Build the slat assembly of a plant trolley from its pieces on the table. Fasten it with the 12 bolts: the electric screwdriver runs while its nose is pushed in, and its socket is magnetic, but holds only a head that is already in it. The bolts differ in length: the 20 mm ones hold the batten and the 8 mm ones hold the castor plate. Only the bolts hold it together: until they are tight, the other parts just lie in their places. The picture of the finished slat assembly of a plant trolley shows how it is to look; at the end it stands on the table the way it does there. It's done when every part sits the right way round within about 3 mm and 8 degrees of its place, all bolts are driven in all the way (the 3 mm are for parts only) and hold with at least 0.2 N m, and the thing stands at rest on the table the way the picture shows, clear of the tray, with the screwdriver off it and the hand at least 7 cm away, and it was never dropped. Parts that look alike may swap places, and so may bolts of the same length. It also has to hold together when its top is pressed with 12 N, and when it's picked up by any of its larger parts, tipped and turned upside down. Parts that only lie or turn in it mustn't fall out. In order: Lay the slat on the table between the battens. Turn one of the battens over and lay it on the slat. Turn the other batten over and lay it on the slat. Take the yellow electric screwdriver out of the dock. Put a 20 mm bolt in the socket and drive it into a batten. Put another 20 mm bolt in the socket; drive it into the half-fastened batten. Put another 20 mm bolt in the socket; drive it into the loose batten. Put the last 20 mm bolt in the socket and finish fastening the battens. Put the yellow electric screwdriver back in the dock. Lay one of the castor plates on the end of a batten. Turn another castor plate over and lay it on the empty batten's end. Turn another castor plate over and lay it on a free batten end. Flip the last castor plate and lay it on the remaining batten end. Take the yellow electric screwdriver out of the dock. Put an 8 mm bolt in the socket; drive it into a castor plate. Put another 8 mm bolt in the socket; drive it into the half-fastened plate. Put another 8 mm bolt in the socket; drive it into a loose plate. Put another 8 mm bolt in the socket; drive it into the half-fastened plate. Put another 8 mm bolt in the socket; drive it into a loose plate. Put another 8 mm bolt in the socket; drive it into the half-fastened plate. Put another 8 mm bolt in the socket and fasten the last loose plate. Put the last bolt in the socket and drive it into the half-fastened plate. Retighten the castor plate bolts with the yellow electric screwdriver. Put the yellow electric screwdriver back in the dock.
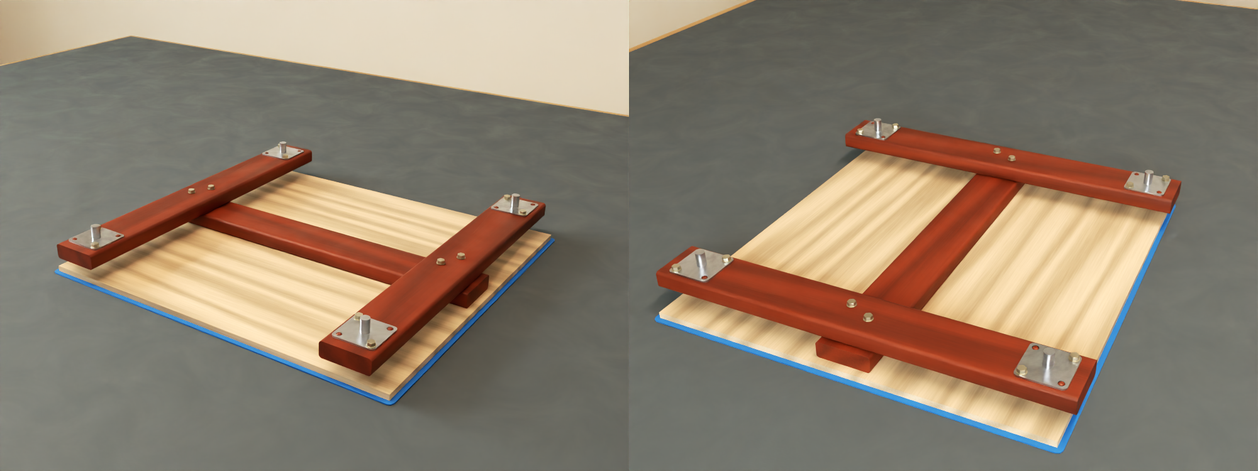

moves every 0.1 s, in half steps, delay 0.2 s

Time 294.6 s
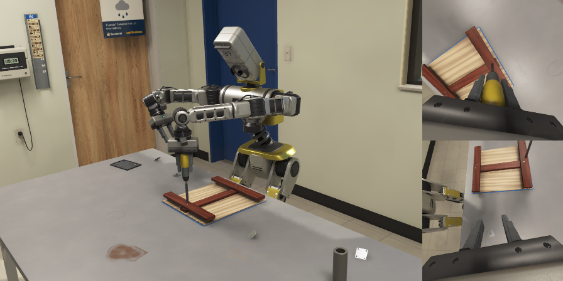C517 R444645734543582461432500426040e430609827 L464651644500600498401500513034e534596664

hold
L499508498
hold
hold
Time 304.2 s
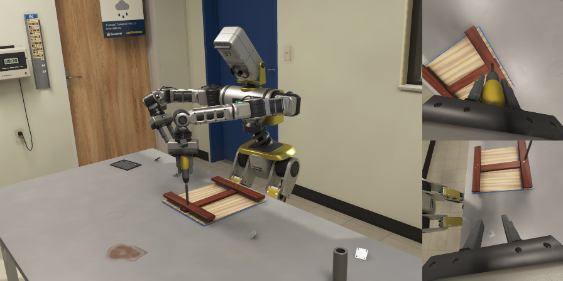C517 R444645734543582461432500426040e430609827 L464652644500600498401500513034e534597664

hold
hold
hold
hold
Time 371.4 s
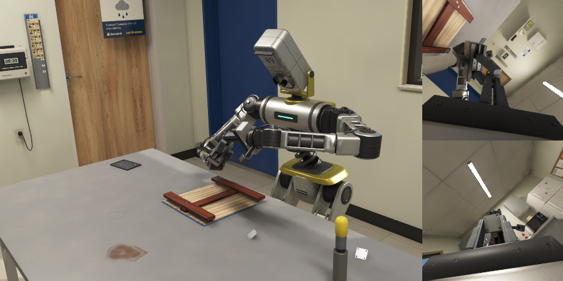C517 R506610617520432429441549436033e487658726 L506611619439517578451415480006e611607566

hold
hold
R500506503
R497512512 L500498500
R492522523
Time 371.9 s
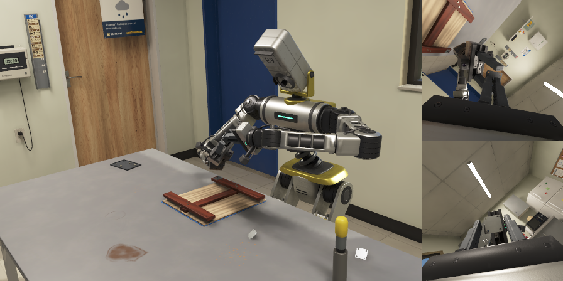C517 R506610617520432429441549436050e487658726 L506611619440517578450416480006e611607566

R489534535501500502500
R486542542506500505500
R484544546516502515500
R483538545524502527500 L497504500496500501500
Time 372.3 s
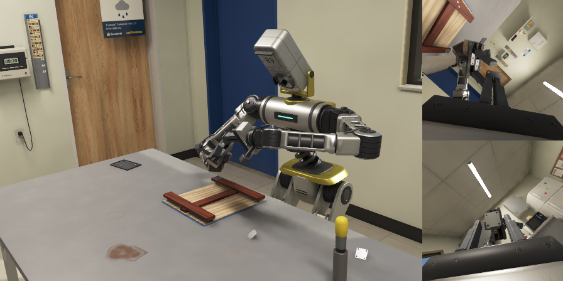C517 R504614621520433429441549436050e487657732 L506611619440517578450416480006e611606566

R479532540533502535500 L494514499486502505500
R480528537537502540500 L489530498470506510500
R481528536539500543500 L486550498450512516500
R483528537537498545500 L483564497437518519500
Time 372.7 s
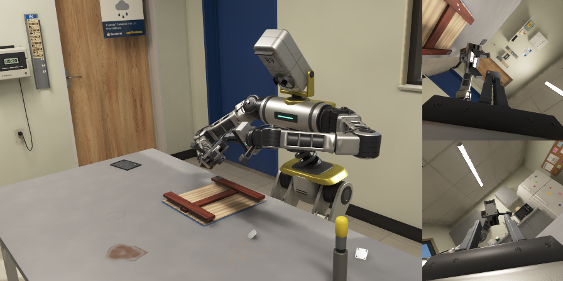C517 R501622631529450419431548446050e482646747 L506612619440520577451414484006e610606566

R479528540536496543500 L480570497433524519500
R478530541536492543500 L481570494431530518500
R478528541535490544500 L483568493431534518500
R476528542535490544500 L484568492433536517500
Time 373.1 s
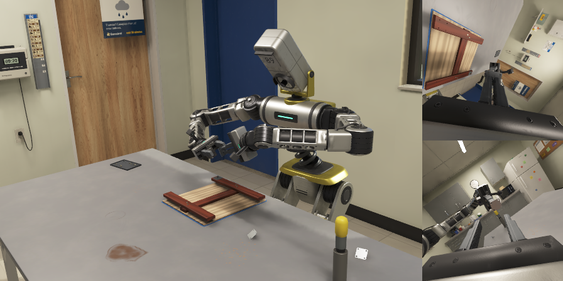C517 R497628639541485410418537457050e479625759 L502624618445544571464411527006e603603567

R477530544536486543500 L484568492436540514500
R476532545536484543500 L484568492440546509500
R474532546536482543500 L484566492440550506500
R475528548536480543500 L484564492444552504500
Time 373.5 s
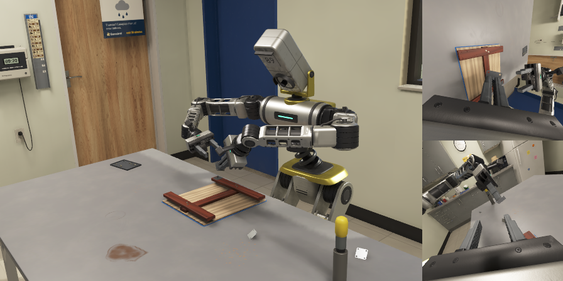C517 R492634648547522414412521457050e480613765 L499639617456569557489433573006e593599569

R477526546537480540500 L484564492446554500500
R477526546535478539500 L486566491449556498500
R475526548534474537500e490482483 L485566489451558494500
R477522544532476534500 L485568489456560490500
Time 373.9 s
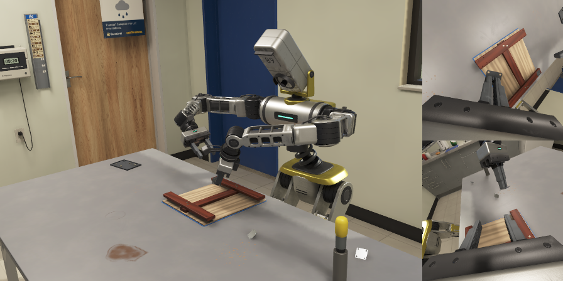C517 R487640658545557431414506449050e480609765 L495653615472589537523469592006e580598575

R484516532525482524500 L483566490458564486500
R490510520515488514500 L486566491464560484500
R494504509506494505500 L488564494472546486500
L492560496480530490500
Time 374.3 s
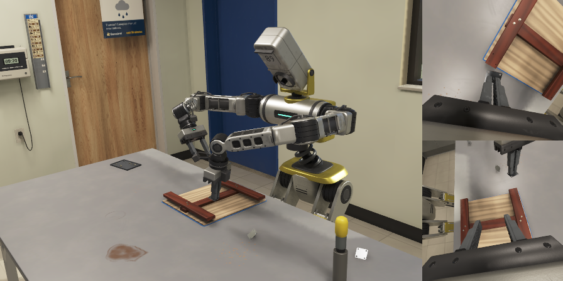C517 R482645666539578452422500437050e478607762 L492666613488598517557493582006e565599585

L496548498489516495500
L500532500
hold
hold
